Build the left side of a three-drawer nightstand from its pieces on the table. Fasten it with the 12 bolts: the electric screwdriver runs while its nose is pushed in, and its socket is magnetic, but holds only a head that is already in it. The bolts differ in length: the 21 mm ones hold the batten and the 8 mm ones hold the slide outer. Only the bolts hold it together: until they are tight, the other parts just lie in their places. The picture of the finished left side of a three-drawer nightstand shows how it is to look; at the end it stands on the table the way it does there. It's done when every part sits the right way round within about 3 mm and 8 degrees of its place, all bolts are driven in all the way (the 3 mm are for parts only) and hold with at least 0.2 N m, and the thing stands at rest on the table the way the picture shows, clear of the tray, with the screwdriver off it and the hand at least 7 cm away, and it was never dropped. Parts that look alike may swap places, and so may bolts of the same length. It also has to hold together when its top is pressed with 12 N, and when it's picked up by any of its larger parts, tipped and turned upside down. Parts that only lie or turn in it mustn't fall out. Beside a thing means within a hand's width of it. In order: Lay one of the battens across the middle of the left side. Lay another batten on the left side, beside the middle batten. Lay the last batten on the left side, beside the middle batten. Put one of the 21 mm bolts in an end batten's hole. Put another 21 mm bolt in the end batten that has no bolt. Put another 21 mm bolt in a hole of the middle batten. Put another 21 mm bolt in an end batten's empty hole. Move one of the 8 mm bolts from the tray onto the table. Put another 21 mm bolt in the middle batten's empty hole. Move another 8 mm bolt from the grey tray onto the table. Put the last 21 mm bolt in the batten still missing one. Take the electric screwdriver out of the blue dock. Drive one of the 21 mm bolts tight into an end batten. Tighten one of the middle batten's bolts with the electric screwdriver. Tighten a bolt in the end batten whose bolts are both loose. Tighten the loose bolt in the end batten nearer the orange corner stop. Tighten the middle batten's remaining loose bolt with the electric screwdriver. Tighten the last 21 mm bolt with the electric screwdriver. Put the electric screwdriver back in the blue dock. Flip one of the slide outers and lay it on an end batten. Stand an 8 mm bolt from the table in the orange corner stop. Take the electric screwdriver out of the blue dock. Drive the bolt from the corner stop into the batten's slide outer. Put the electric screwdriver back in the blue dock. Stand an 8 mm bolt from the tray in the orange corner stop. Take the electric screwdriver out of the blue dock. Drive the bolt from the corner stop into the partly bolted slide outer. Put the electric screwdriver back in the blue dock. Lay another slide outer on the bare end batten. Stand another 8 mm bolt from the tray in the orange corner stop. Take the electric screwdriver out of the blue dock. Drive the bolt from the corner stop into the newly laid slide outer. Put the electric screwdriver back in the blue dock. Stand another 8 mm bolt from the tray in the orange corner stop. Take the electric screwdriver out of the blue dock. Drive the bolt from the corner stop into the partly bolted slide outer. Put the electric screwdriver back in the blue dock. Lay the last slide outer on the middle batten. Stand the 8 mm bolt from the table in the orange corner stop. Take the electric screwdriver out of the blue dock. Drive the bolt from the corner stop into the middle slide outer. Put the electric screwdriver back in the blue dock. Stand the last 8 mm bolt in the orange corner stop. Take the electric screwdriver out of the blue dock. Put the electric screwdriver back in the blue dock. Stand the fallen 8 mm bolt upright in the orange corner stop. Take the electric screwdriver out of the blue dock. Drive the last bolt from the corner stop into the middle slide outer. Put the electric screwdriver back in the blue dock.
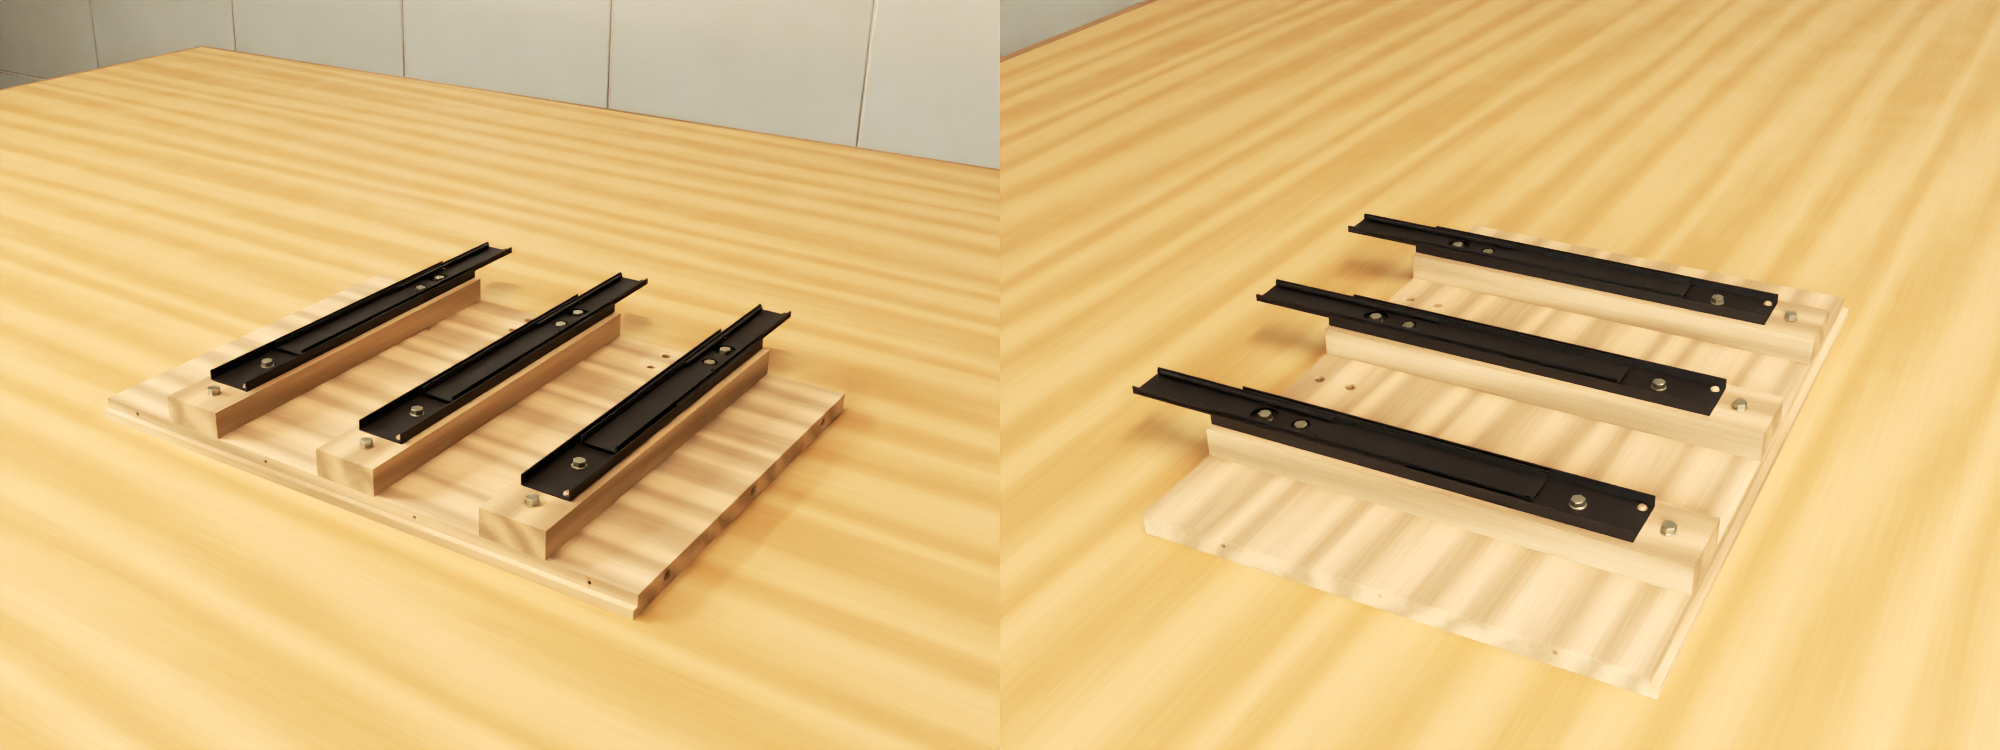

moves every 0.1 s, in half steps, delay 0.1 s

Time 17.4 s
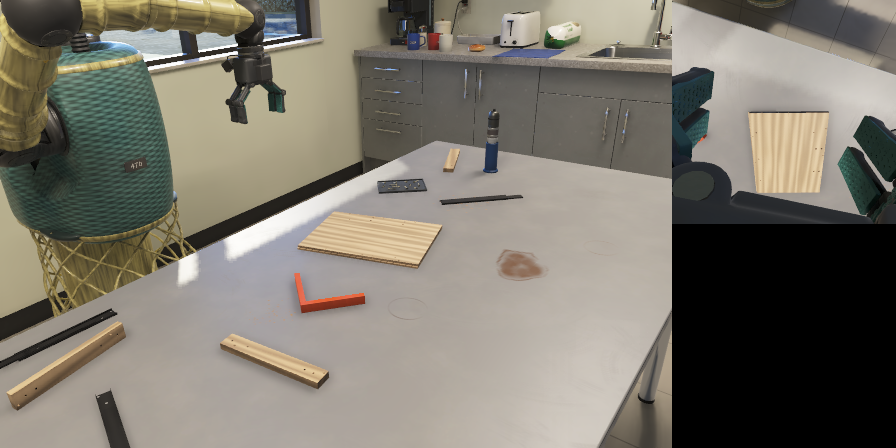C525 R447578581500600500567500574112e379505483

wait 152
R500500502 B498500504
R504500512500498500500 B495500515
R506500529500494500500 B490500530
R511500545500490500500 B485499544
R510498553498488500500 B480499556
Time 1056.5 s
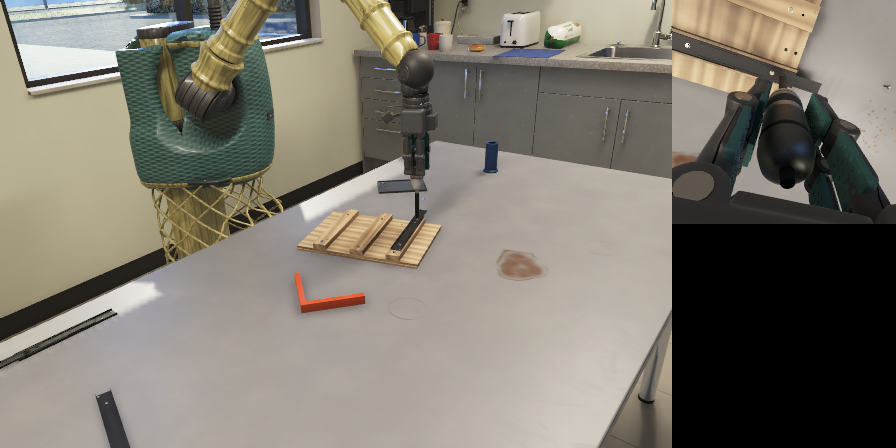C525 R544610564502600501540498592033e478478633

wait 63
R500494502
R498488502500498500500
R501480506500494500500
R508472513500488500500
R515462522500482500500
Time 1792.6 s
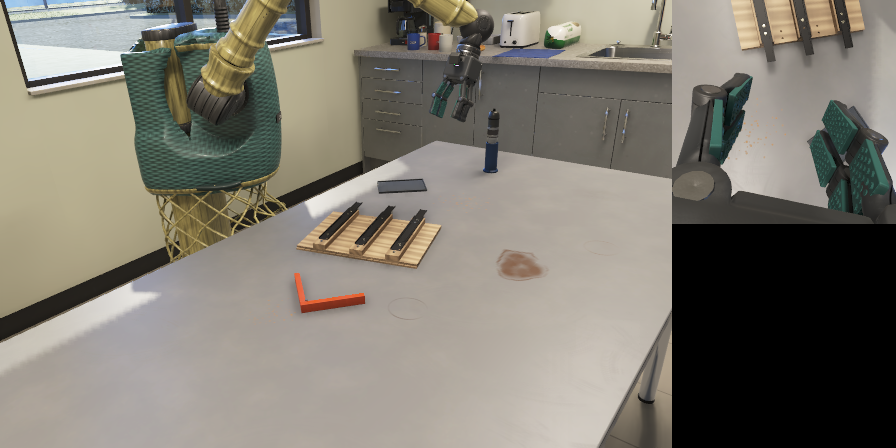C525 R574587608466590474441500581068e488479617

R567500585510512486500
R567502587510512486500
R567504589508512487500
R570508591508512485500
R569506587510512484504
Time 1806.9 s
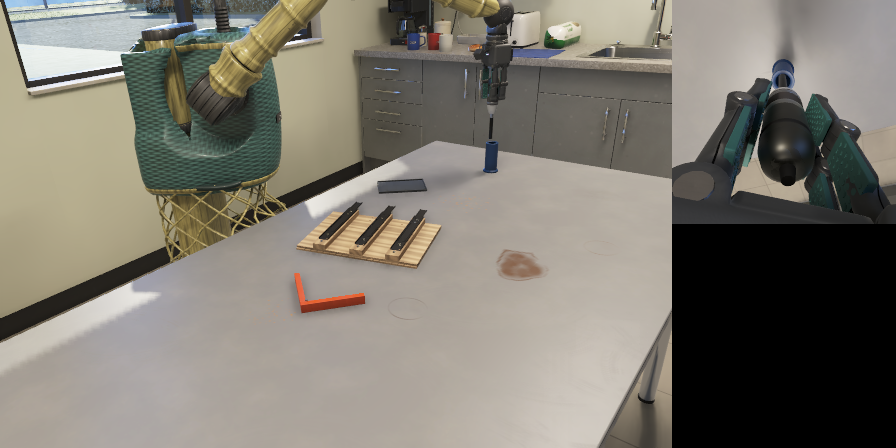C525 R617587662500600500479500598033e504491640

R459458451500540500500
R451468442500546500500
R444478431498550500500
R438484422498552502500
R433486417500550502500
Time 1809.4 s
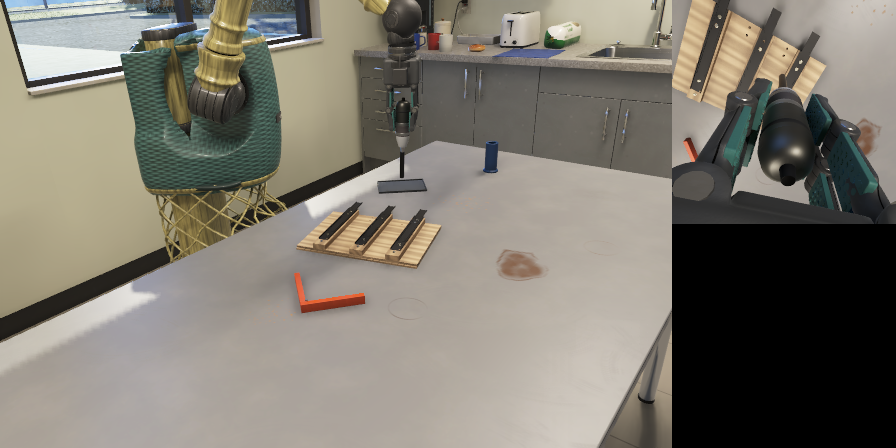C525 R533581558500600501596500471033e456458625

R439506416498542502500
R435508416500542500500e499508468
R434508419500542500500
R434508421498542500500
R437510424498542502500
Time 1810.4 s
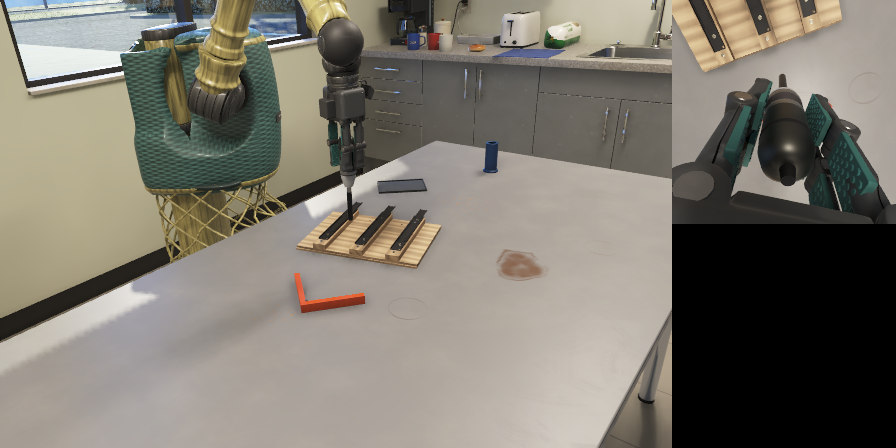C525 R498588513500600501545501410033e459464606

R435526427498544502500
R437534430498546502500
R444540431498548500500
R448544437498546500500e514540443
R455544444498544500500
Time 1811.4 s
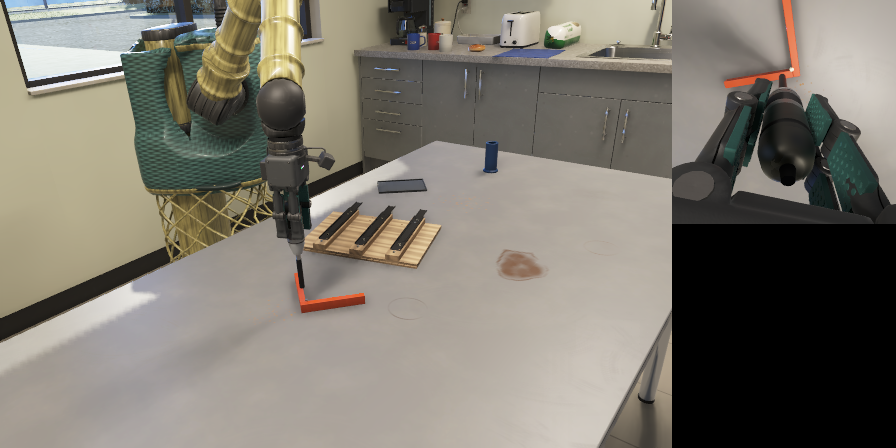C525 R471609480500600501467501406033e468483579

R498502500
hold
hold
hold
hold
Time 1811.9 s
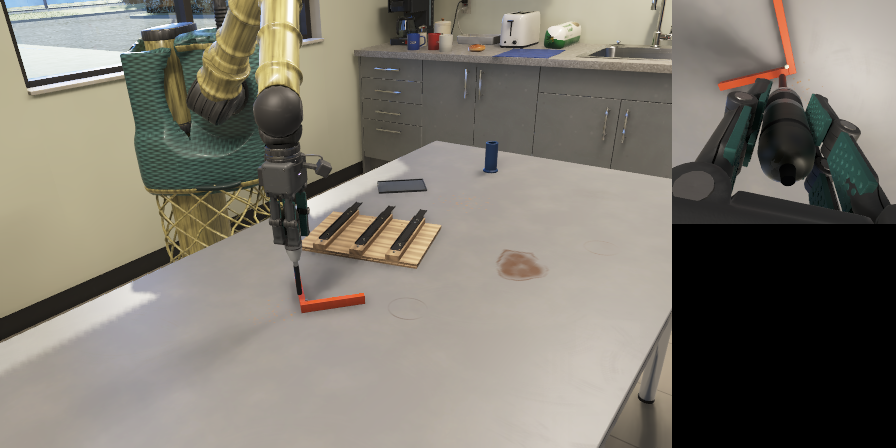C525 R470610480500600500464500407033e468484578

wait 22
R502496502
R506498499
R508498499500500502500
R508498501498500502500
R510498501
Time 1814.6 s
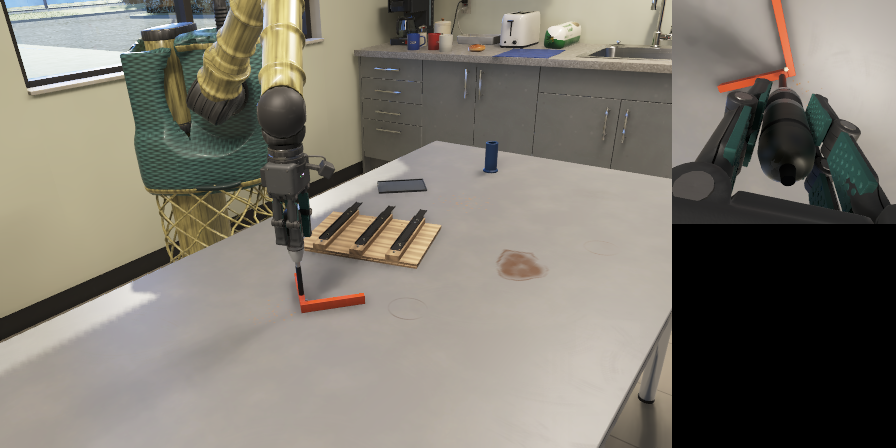C525 R472611479499600500464500407033e470485579

R510498501498500502500
R510498501498500502500
R510500501
R506500501
R500500500
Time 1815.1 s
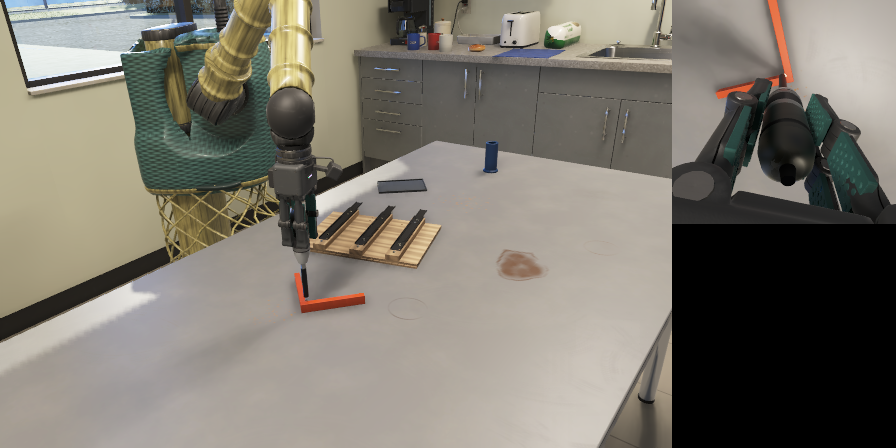C525 R475611479498600499464498407033e472486579

hold
R500498502
R500498502
R500498502
R500500502
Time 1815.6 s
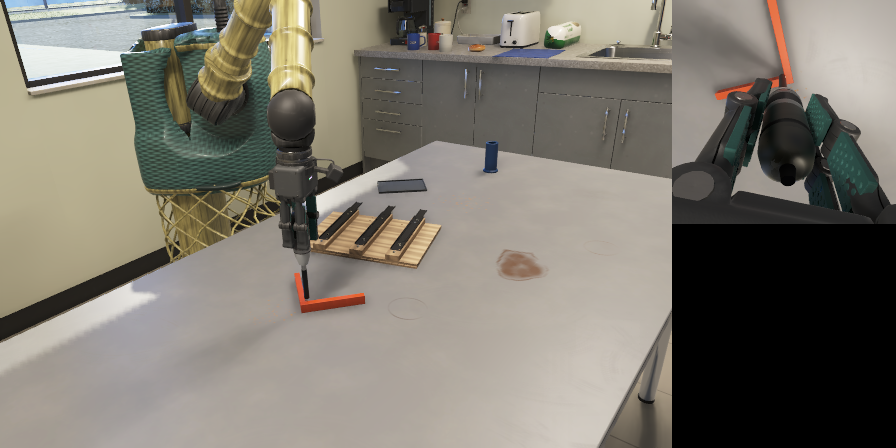C525 R475612479498600499464498407033e472487579

R498500502
R498498500
R500496502
R500496502
hold
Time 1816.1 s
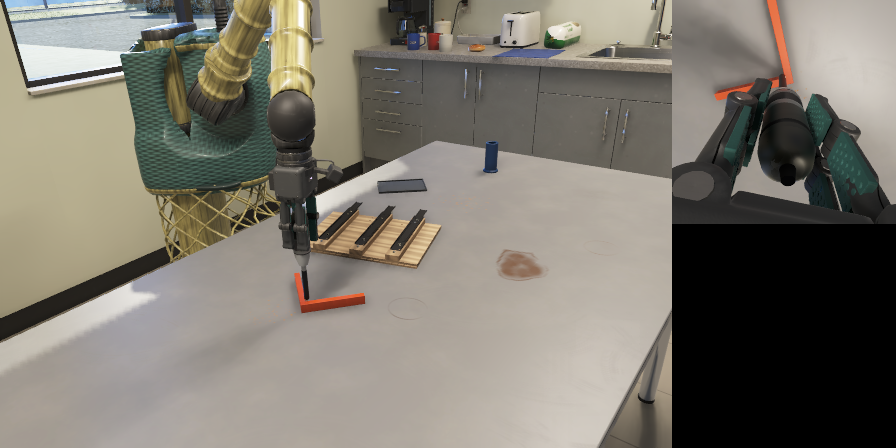C525 R475612479498600499464498407033e472487579

hold
hold
hold
hold
hold
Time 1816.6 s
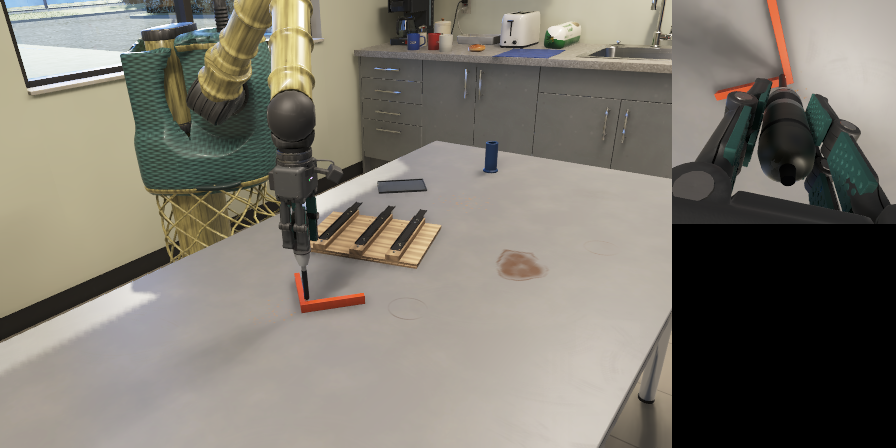C525 R475612479498600499464498407033e472487579

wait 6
R498498500
hold
hold
hold
hold
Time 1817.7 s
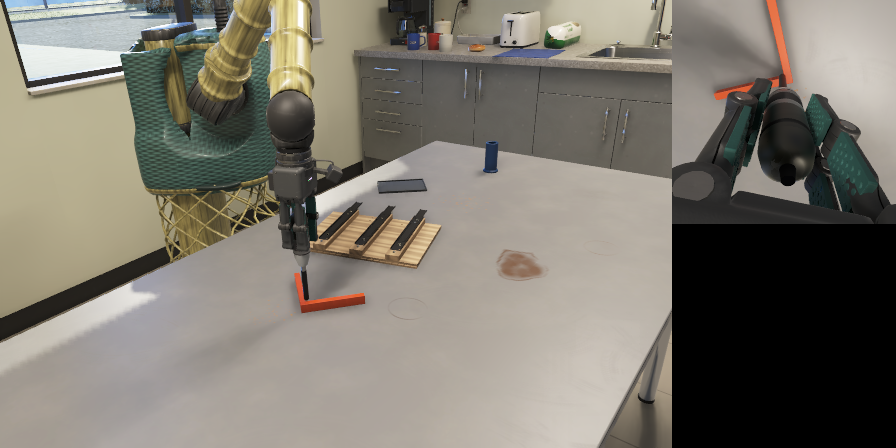C525 R474612478498600499464498407033e472487578

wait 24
R500500502
hold
R500500500
hold
hold
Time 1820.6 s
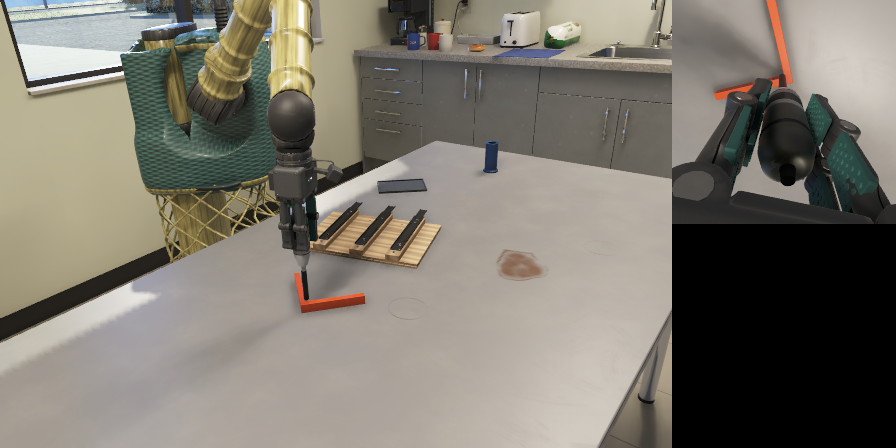C525 R474612478498600499464498407033e472487578

hold
hold
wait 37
R500500502498496500500
R500500500498484500500
R500500500500474500500
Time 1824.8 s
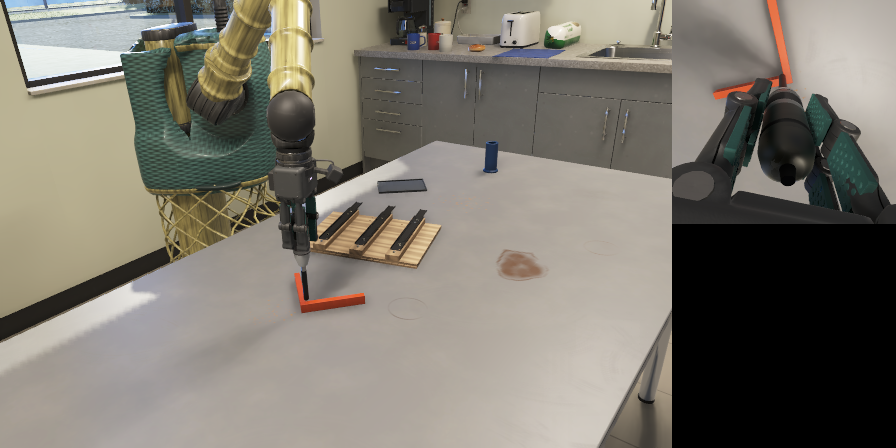C525 R475612478498600498469498405033e471486578

R498500500500470500500
R498498500500468500500
R500498502500468500500
R500498502500468502500
R500496500500468500500
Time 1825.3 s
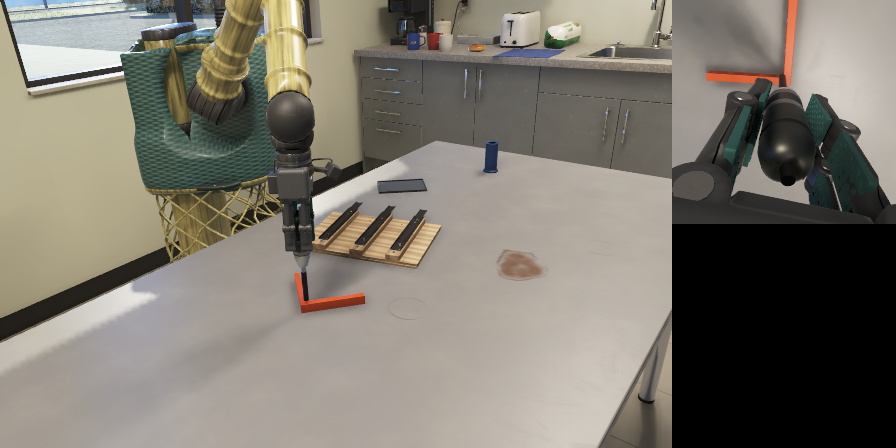C525 R475613478498600498499498400033e465484576

R498494500498468500500
R498494502498470500500
R498496502500470500500
R500496502500468502500
R500496502500472502500
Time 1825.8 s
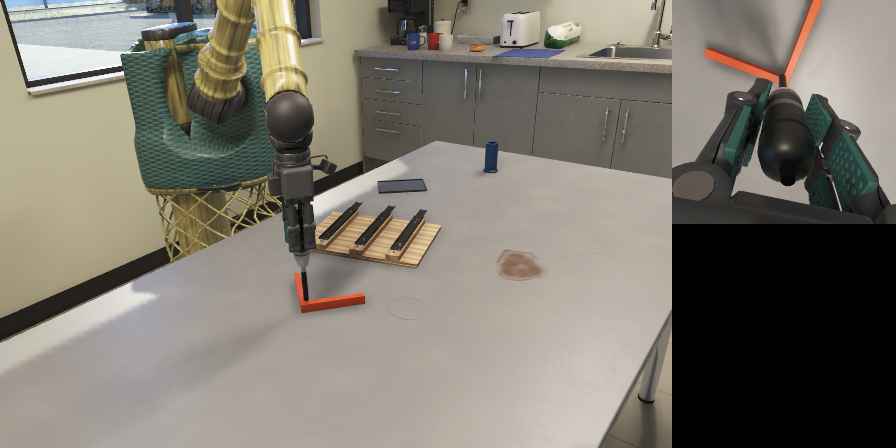C525 R474613478499600498526498404033e459482574

hold
R498496502498496500500
hold
hold
hold
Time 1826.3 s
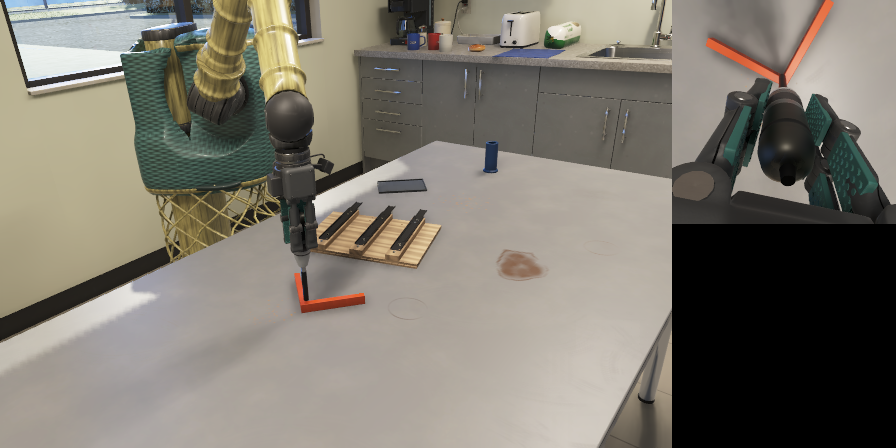C525 R474613478499600497536498407033e456481573

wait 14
R498498502
hold
hold
R500498502500500502500
hold
R500500502
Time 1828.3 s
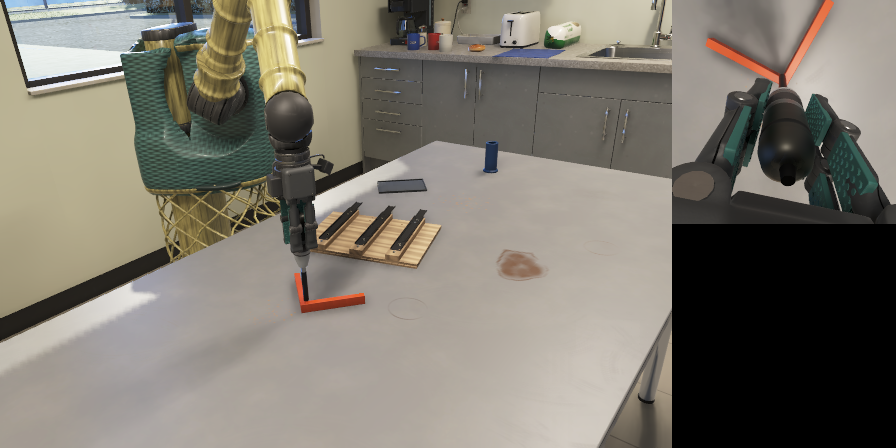C525 R474613478499600498536498407033e456481573

R498496502
hold
hold
hold
hold
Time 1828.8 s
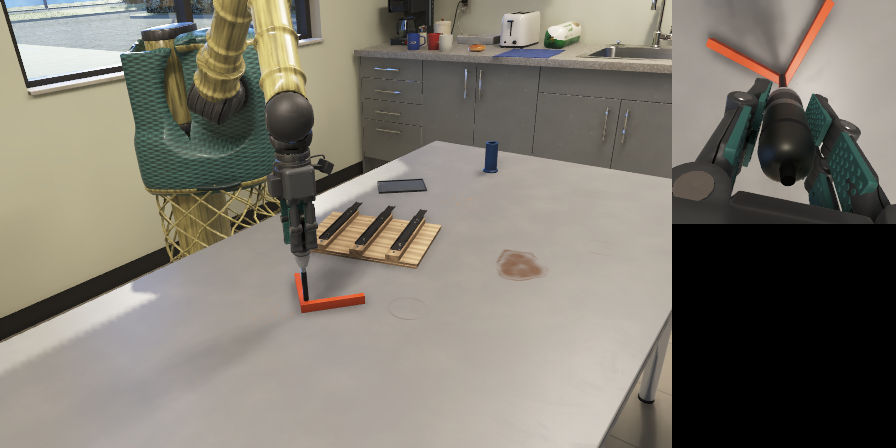C525 R474613478499600498536498407033e456481573

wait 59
R498494502
R500490502
R500484500
R500480500
R500478502500498500500
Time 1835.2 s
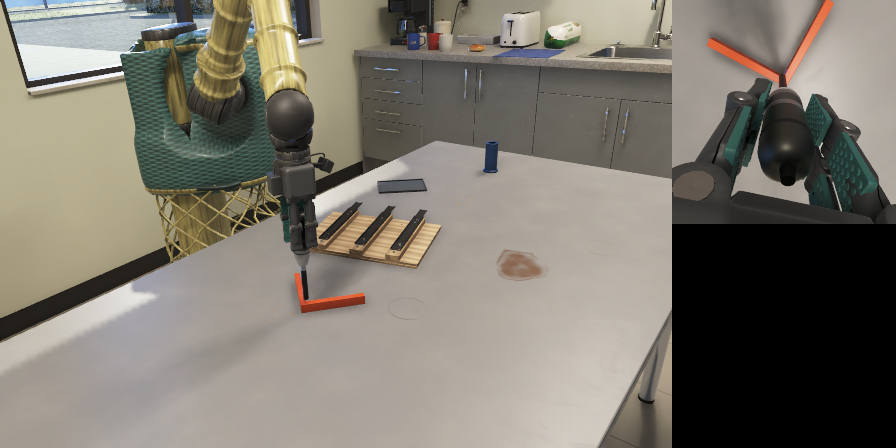C525 R474611478499600498536498407033e456480574

R503476508500492500500
R507472517500486500500
R512470529500478500500
R520468538500470500500
R525472547500460500500
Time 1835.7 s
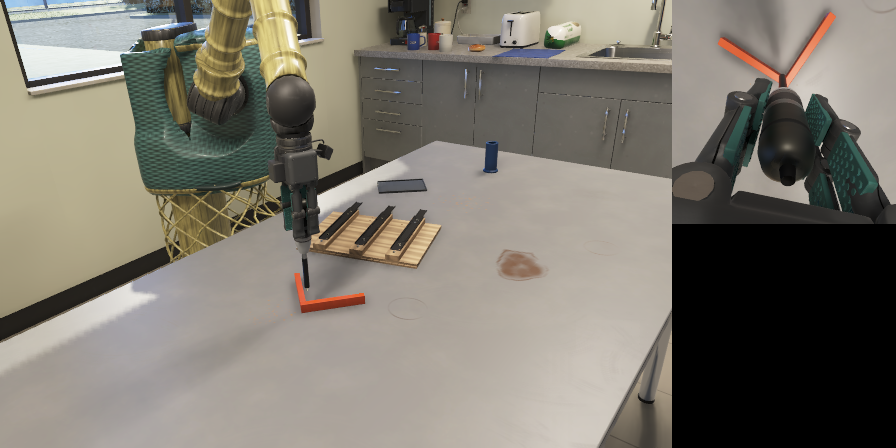C525 R476606481499600498545498411033e454477577

R531476560500452500500
R539478571500448500500
R544480583500444500500
R547482588502442500500e464470531
R549486590502442500500
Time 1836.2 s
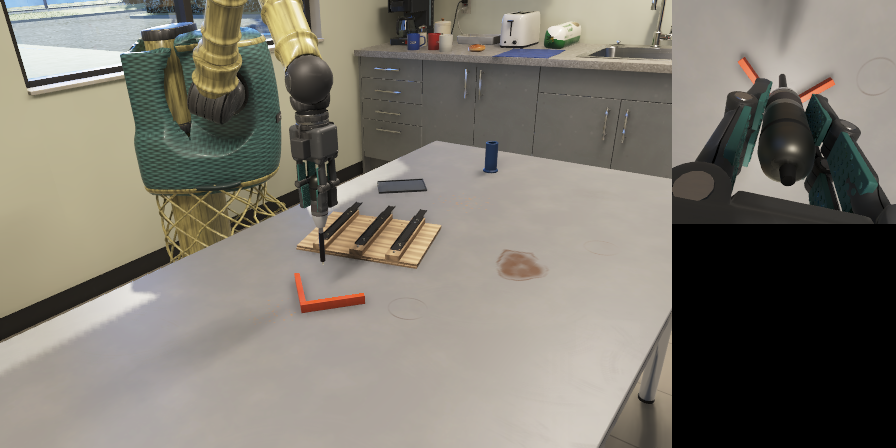C525 R485600499500600497581498441033e447468587

R549492590502444500500
R550498592502444500500
R548500592500444500500e474484514
R545498590500444500500
R547496588502446500500
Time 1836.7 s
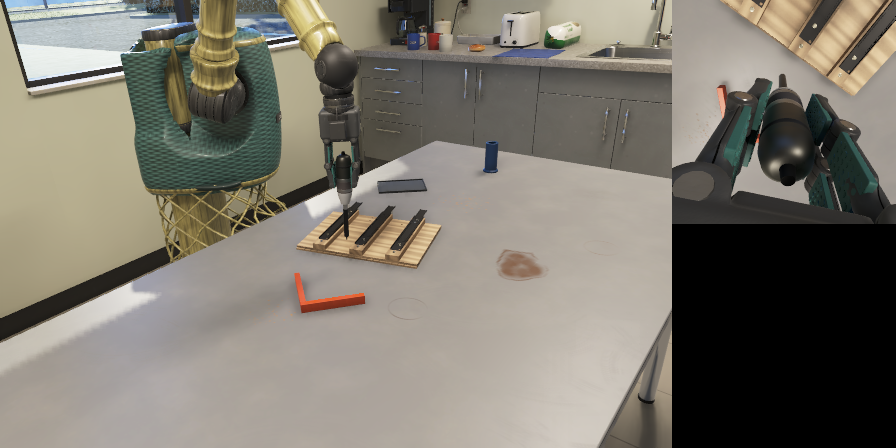C525 R500599526501600497600499497033e439461595

R549496586502446500500
R549498588502444500500
R547502588502444498500
R545508588502442498500
R547514584502442500500
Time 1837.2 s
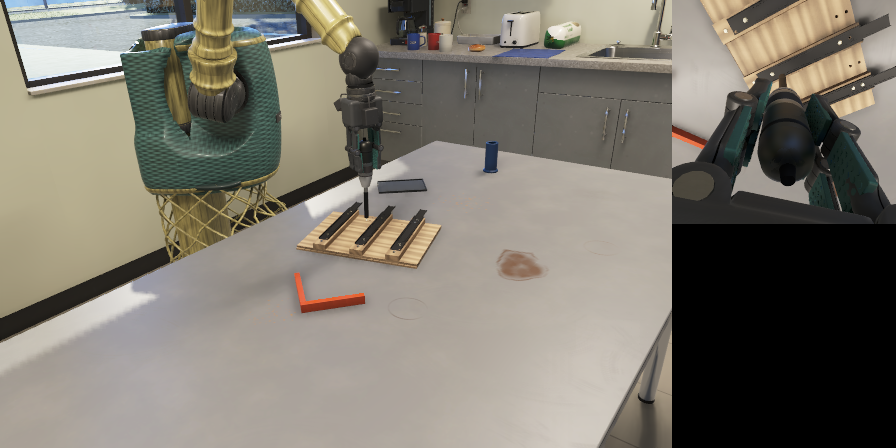C525 R512600548502600499590499544033e438460597

R544518579502444500500e507512479
R536520570502448500500
R528516557502456500500
R523514545502464500500
R516512530500472500500
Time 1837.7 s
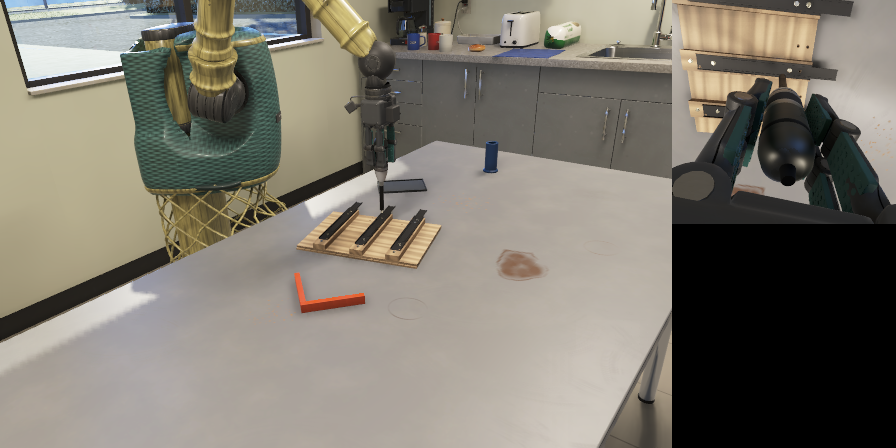C525 R522605568502600501557499582033e440462594

R509510517500482500500
R503506510500490498500
hold
hold
hold
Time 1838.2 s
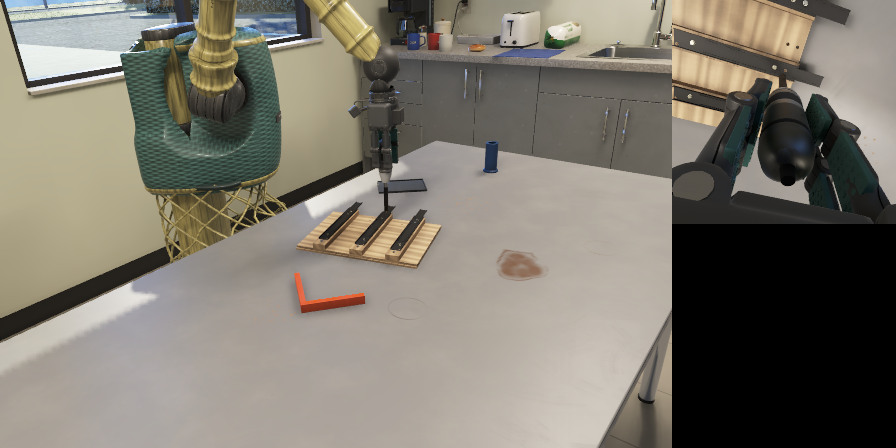C525 R525607572502600501543498590033e442463592

hold
hold
hold
hold
hold
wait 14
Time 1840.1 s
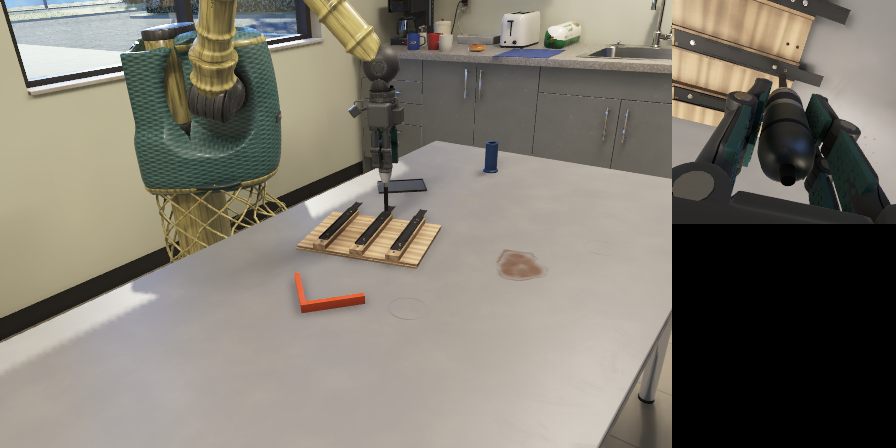C525 R525607572502600501543498590033e442463592

hold
hold
hold
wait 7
R499500504
R495502507
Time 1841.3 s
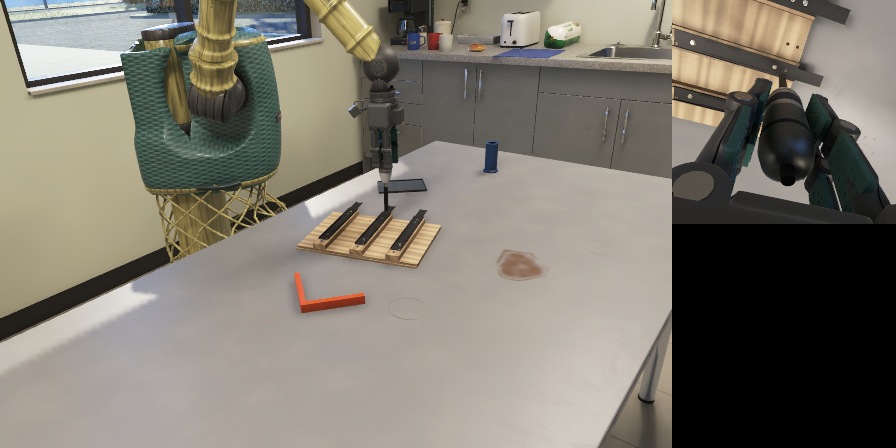C525 R525607572502600501543498590033e442463592

R491504507502500498500
R491504507
hold
R498498502
hold
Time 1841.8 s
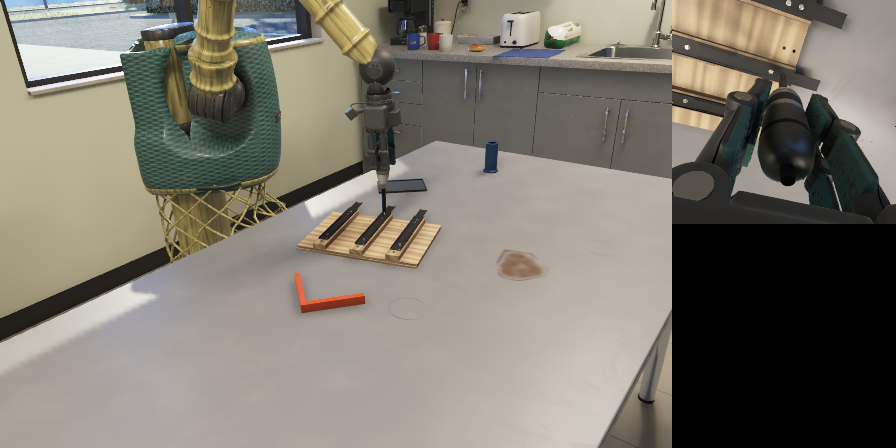C525 R523609574503600502543497590033e441463592

hold
hold
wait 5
R500498500
R500500500
hold
